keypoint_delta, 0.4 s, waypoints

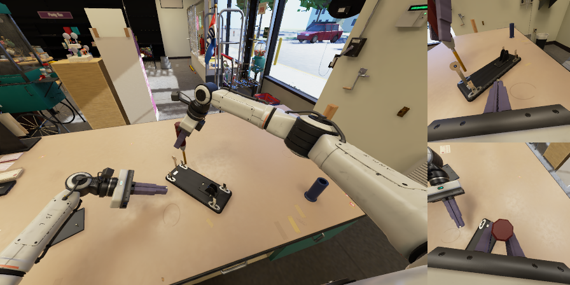R -147 389 469, -49 86 12, 25 0 97, 30. L -200 512 318, 83 50 24, 27 0 -96, 2. Base. Head -14 40. Camera 572, 0 64 77, 100 0 0

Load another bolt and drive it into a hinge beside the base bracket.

R480455451507500517488500459 L500500500499500504501500495 B500500500
